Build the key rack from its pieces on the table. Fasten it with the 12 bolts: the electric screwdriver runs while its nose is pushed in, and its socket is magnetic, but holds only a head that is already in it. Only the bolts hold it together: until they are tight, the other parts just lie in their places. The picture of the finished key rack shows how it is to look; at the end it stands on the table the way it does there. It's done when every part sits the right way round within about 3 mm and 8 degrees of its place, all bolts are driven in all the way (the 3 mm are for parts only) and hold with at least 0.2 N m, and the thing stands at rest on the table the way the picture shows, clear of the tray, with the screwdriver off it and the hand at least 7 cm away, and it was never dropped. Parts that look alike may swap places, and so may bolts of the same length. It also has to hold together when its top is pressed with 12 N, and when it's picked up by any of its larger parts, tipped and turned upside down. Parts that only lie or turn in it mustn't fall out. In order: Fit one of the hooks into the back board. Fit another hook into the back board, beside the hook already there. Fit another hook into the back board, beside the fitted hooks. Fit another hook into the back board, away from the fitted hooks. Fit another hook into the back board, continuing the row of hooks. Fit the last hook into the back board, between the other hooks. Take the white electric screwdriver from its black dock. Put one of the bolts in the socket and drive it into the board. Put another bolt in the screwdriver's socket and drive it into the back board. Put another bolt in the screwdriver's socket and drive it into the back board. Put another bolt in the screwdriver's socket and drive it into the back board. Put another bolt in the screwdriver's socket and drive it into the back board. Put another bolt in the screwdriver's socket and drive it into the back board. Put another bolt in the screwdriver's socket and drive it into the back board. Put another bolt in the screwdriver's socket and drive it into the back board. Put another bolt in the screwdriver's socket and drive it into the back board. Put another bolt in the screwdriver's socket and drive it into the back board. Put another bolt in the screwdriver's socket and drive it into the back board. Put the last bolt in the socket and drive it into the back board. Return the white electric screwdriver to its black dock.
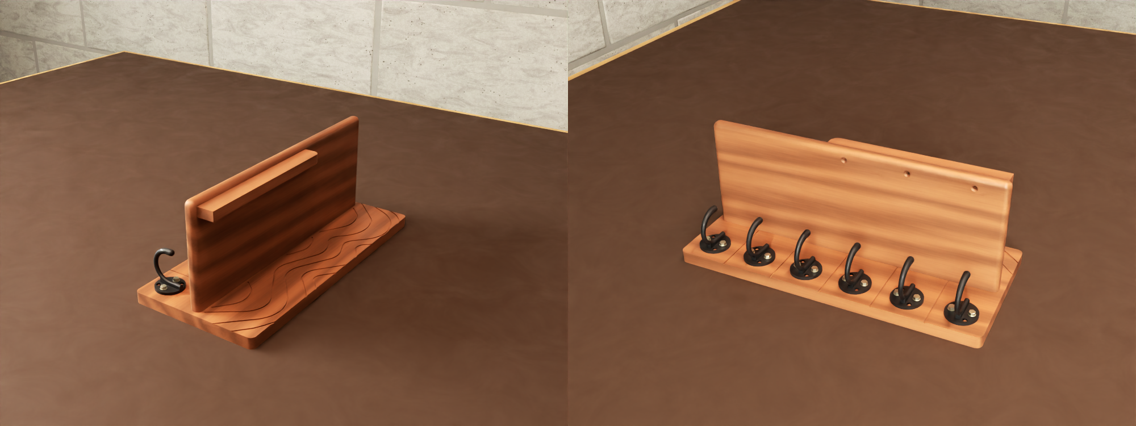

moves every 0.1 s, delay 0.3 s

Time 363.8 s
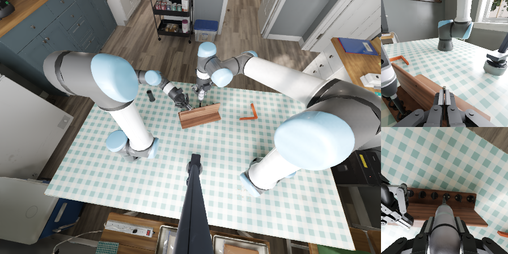C565 R521661381500600502594500533035 L502678365572537441437500423002

hold
hold
hold
hold
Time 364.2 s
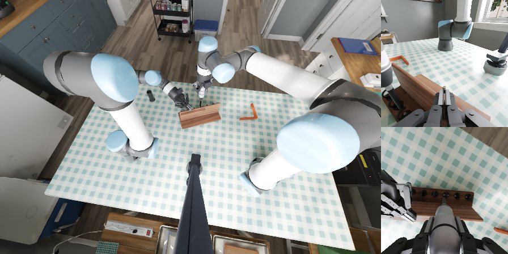C565 R521656380500600502594500533035 L502678365572537441437500423002

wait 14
R499498500 L500500500
R498495498500499500500 L500499500500500499500
R496490496500498500500 L500496501499500498500
R493482493500497500500 L499492502497500497500
R489476489500495500500 L499490502496500496500
R485469487500493500500 L499490502496500495500
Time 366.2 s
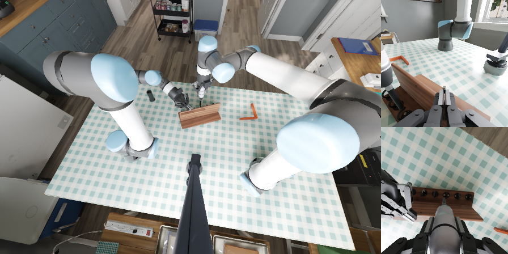C565 R521656380500600502594500534035 L502678365572537441437500423002

R483464485500493500500 L499491501496500495500
R482462483499492500500 L499493501496500495500
R482464483499492500500 L499495501497500496500
R482470484500493500500 L499498501
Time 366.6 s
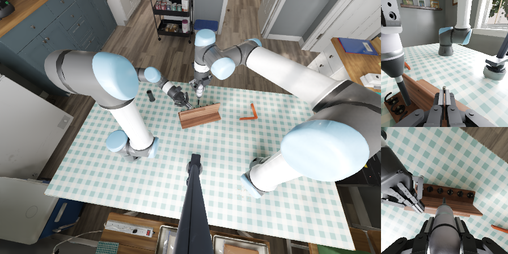C565 R516646376500600502591499541035 L501674366574530440437500422002

R485478487500494501500
R489487491499496501500
R493493494499497500500
R496498497
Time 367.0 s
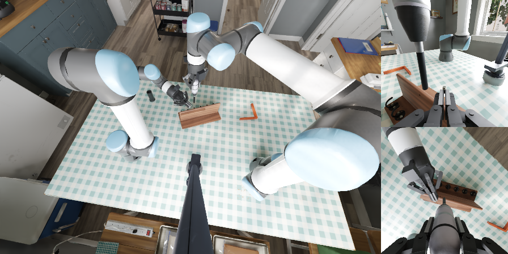C565 R508631369500600502586499551035 L501672366576524439437500422002

R499500499
R500501500
hold
hold
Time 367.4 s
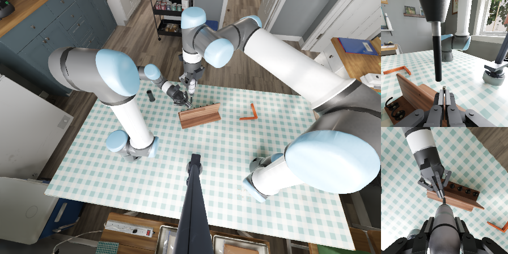C565 R505628366499600501584500555035 L501672366575524439437500422002

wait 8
R499501499
R498503497
R497504496
R498504496
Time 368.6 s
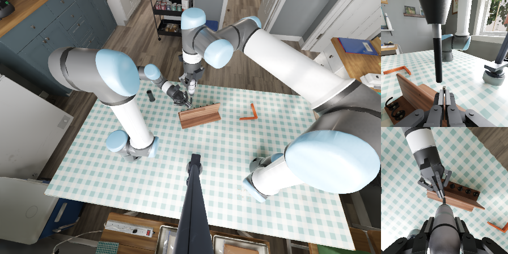C565 R505628366499600501584500555035 L501672366575524439437500422002

R499504497500499500500 L500499500
R499503498500498500500
R499502499500497500500
R499501499500497500500
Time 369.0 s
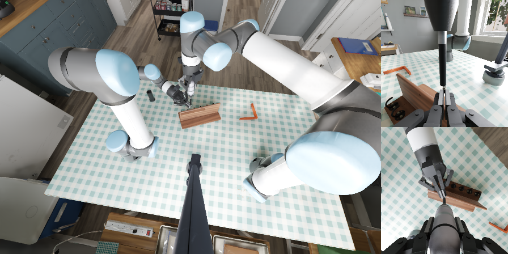C565 R504630364499600501584500555035 L501672366575524439437500422002

R501500499500497501500
R502500500500497501500
R501500501500496500500
R500500502500496500500
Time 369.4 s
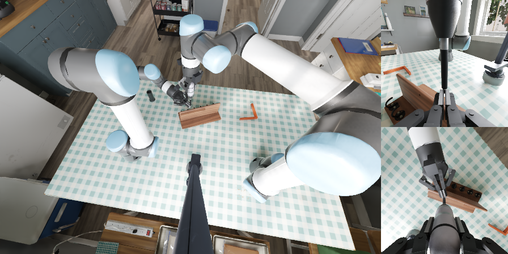C565 R503631364500600502582499558035 L501672366575524439437500422002

R499500502500498500500
R498500501500501500500
R499501500501506500500
R500501499501510500500
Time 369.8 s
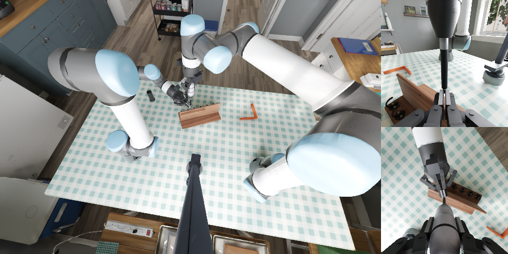C565 R504631364499600501578500562035 L501672366575524439437500422002

R501501499500512501500
R500501500500511500500
R500500500500507500500
hold
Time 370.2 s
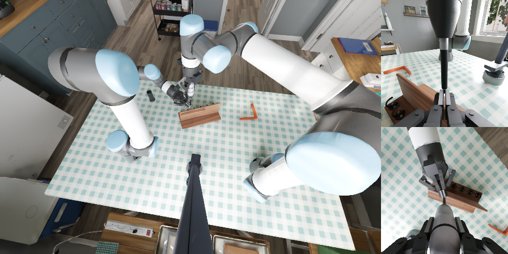C565 R504632364499600501583500556035 L501672366575524439437500422002

R500500500
hold
hold
hold
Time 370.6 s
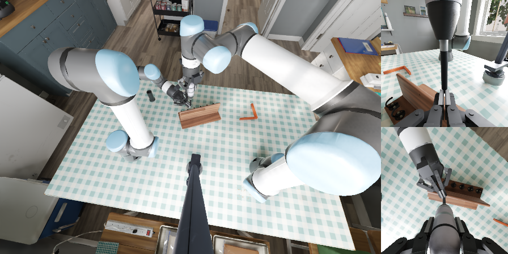C565 R504632364499600501588500547035 L501672366575524439437500422002

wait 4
L500500500500500499514
L500500500500500499504
hold
hold
L499500500
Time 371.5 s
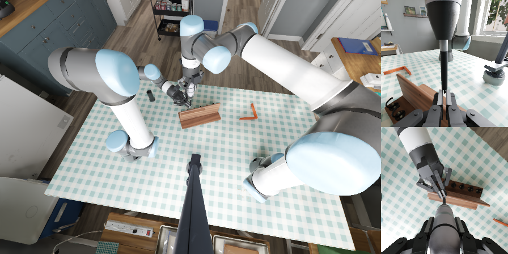C565 R504632364499600501588500547035 L501672366576524439437501422019

R501497501 L498500502
R503496504 L494499504500500501500
R506499508 L488498508502500502500
R509506512 L481497512504500503500
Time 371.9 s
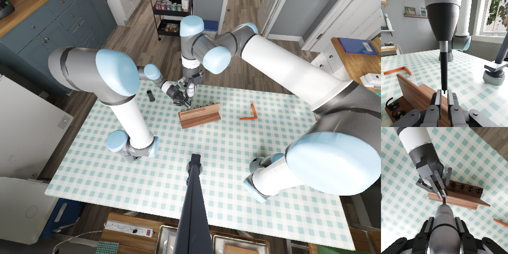C565 R504632364499600501588500547035 L501672366576524439437501422010

R511515516 L473495517506500505500
R513523518 L466494520509500507500
R514532519 L459495523512500509500
R512538517501500500500 L455498523513501510500
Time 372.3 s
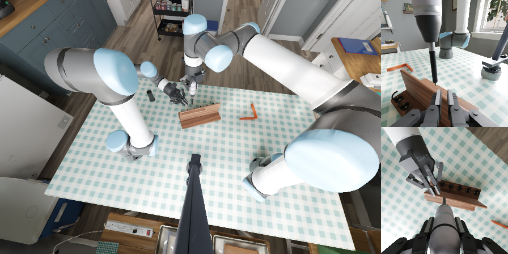C565 R507634368499600501588500547035 L494671370575529440437502422010

R510541513 L452500524514501511500
R508539509 L451501524514501512503
R506534506 L453502523514501513503
R503528504 L454504523515501513494
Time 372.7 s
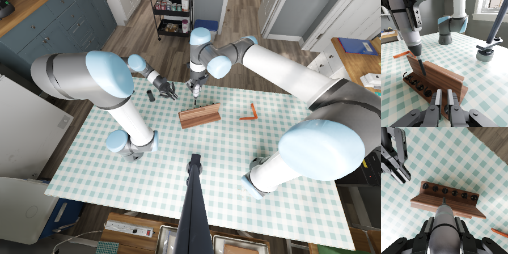C565 R512649376499600501588500547035 L476669381570548447437507423010

R500520501 L454507525514502513500
R499514500 L452508526514502513500
R499509500 L451509525514502513500
R500504500 L451509524514502513500
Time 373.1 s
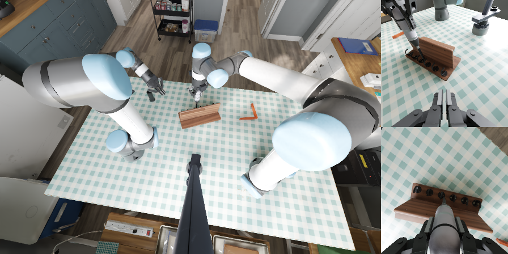C565 R514663378499600502588500547035 L456670391560569460435513425005

L451510525514502514500
L453511524514502514500
L452513524514502514500
L452514524513502514500
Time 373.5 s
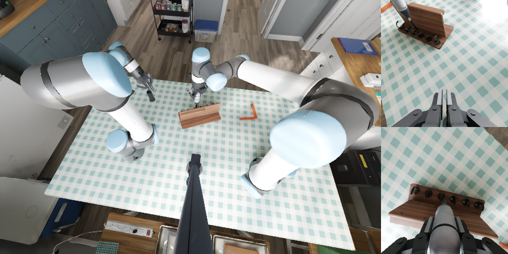C565 R514667378499600502588500547035 L435674403545585474430516430005

L452514525513502514500
L453514525513503514500
L454515525513503515500
L454516524513502515500
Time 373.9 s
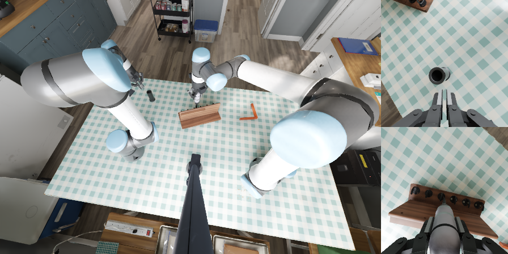C565 R514666378499600502588500547035 L414679413528596491426515435005

L453518524513502515500
L454519524512502515500
L456522523512502515500
L460522522511502515500
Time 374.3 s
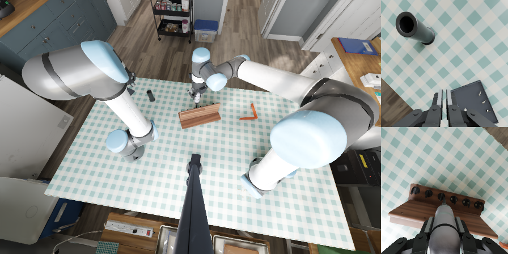C565 R514666378499600502588500547035 L394686424508599508421511440005

L466523518510502513500
L472522514508502510500
L480520510506501508500
L489515506504500506500
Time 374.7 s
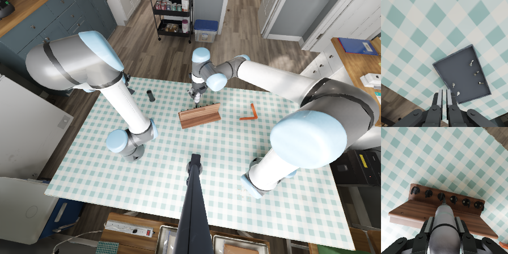C565 R514666378499600502588500547035 L376695434489597524417504444005

L495510503
L498506502
hold
L500501500
